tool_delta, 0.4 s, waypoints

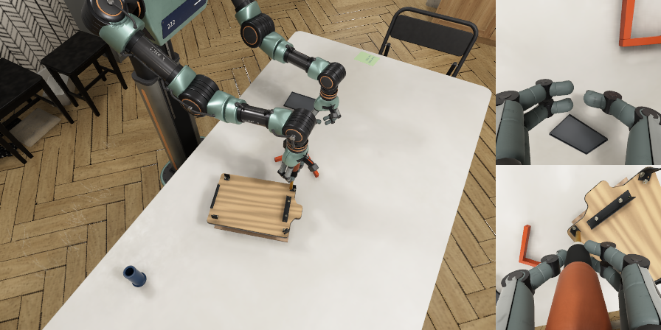R 99 891 562, -1 100 2, -74 1 -67, 18, tips 0 -20 145, 12 15 146, -12 16 146. L 241 986 850, 0 100 0, -98 0 -18, 11, tips 0 15 130, 12 -13 131, -12 -13 131. Base. Camera 1088, -4 83 56, 100 5 0

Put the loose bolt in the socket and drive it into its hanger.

R499500498500500500486t500531484i500474486m500474486 L500501500500500500499t500499500i500500500m500501500 B500500500
